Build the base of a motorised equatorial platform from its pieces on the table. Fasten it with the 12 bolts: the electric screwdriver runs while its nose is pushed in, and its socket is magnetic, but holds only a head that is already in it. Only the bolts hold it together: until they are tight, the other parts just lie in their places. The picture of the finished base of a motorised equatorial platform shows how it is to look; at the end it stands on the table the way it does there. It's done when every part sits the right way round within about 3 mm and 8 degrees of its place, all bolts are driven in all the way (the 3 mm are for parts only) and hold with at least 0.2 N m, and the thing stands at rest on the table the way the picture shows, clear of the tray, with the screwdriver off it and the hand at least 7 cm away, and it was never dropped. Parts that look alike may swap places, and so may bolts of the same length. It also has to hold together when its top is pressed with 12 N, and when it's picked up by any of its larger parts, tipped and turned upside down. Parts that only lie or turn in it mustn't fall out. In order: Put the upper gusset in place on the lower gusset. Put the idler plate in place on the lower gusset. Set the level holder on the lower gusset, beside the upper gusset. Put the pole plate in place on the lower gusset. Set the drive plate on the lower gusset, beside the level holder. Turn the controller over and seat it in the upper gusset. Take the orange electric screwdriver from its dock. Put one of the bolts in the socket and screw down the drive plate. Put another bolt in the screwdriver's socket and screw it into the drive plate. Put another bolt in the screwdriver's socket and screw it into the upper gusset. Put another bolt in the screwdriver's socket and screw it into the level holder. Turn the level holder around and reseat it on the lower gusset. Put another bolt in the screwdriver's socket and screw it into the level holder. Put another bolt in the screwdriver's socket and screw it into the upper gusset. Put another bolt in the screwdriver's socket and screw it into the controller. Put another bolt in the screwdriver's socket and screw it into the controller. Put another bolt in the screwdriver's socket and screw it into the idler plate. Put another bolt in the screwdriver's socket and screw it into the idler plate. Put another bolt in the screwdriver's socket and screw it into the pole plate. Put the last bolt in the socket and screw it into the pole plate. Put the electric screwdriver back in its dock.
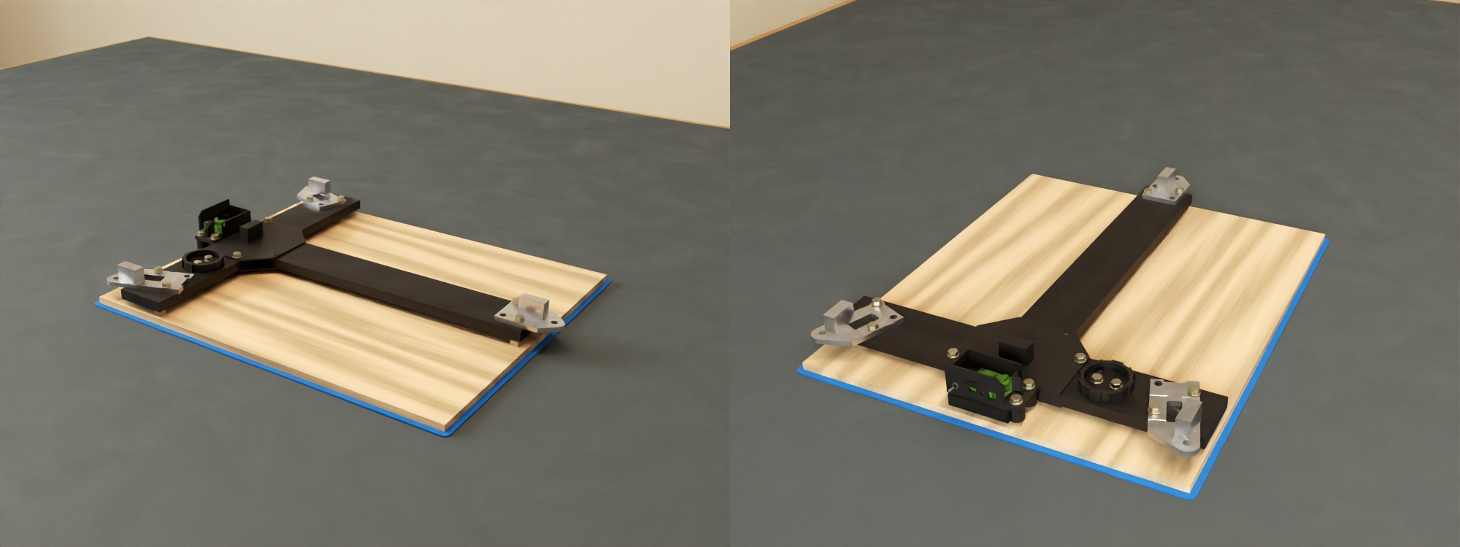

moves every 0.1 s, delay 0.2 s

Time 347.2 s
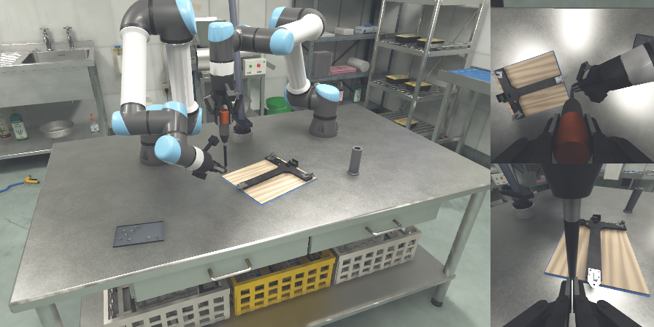C529 R481652517551559562577500436002 L483606519501600500406501465035

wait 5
L500500500500495500500
L500500500500479500500
L500500500500463500500
L500500500500456500500
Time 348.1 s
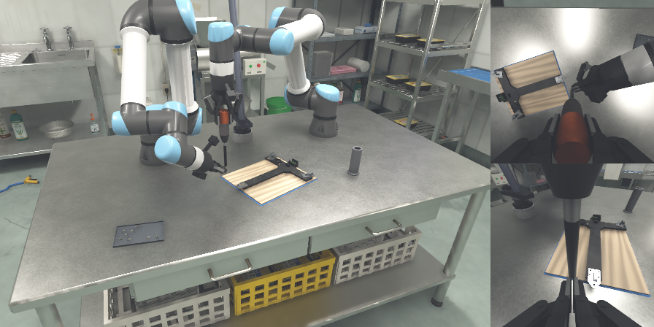C529 R481652517551559562577501436002 L482606519501600500407501464035

L500500500499457500500
L500500500499473501500
hold
L500501500500508500500
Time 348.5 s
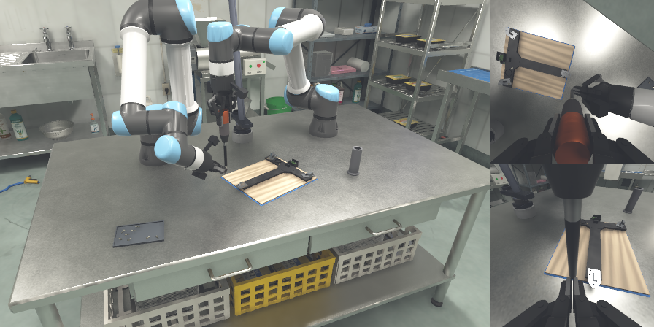C529 R481652517551559562577500436002 L483606519502600500446501416035

L500501500500518500500
L500501500500507500500
L500501500500492500500
L500501500500494500500
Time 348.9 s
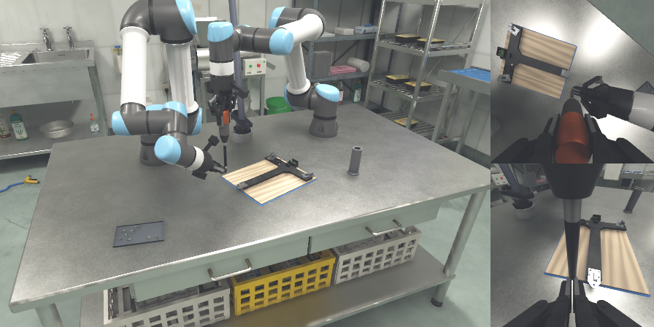C529 R481652517551559562577500436002 L483606519501600500442500419035

L500501500500502500500
hold
hold
hold
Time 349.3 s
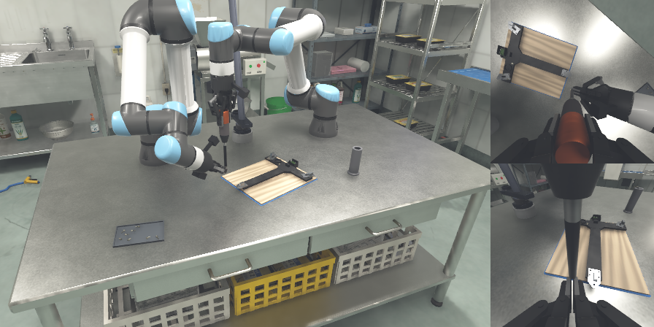C529 R481652517551559562577500436002 L483606519501600500446500416035

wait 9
L500499500500502500500
L500497500500504500500
L500496500500508500500
L500495500500512500500
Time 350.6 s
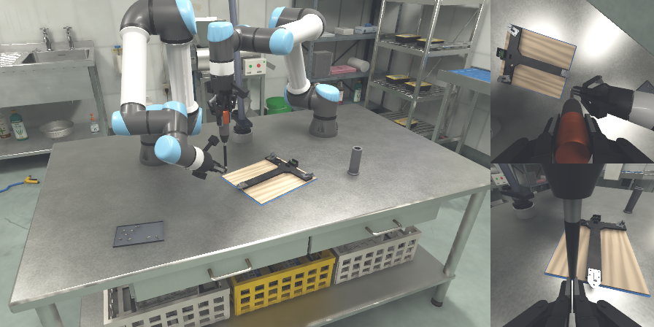C529 R481652517551559562577500436002 L483606519501600500443501418035

L500494500500518500500
L499494499500523500500
L500494499500526500500
L501495500500528500500
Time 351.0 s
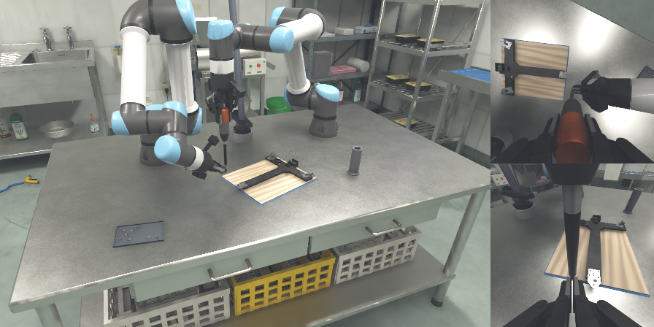C529 R481652517552559562577500436002 L483604519501600500429501429035

L501495500500528500500
R500501500 L500495499500528500500
L500494499500529500500
L500494500500529500500
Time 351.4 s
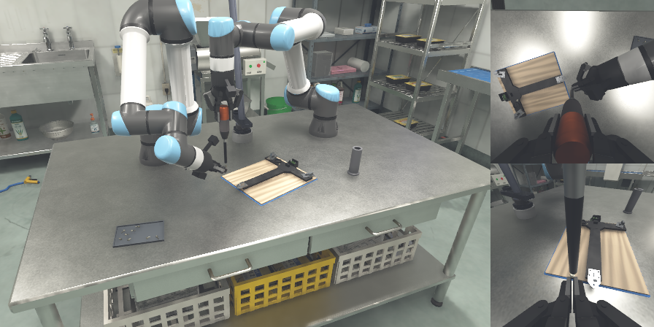C529 R480652517552559563577500436002 L483602519501600499405501469035

L499494501500525500500
L499495501500521500500
L500497500500517500500
L501498500500512500500
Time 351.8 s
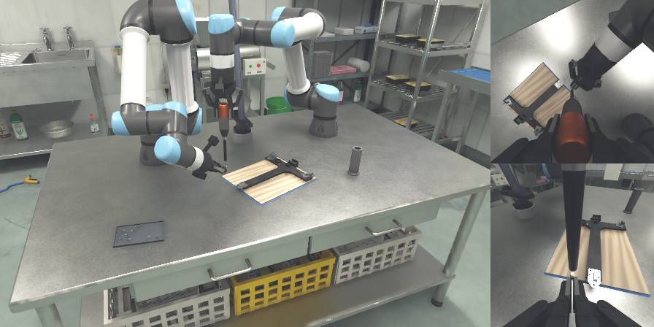C529 R481652517552559563577500436002 L482600519500600499400500510035

L501498500500508500500
L500498500
hold
hold
